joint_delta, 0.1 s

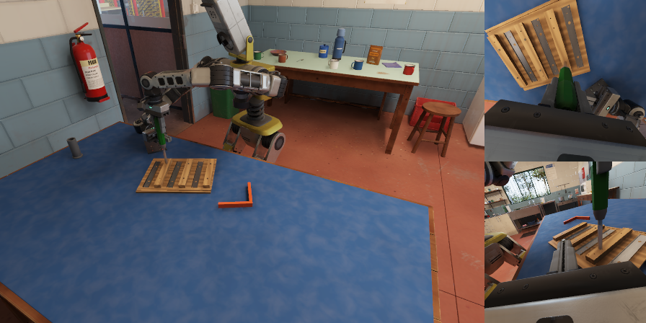R joints 34 47 -52 79 -33 76 -103, 409 -130 96, -17 98 -5, 99 17 0, 2. L joints 109 -2 -108 66 -65 82 75, 481 -50 204, 0 1 -100, 22 -98 -1, 28. Torso joints 359. Base. Camera 977 959 734, -59 -60 -55, -71 70 -1

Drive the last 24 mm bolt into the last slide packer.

R500500500499500500499498 L503499504493505509496472 B500500500
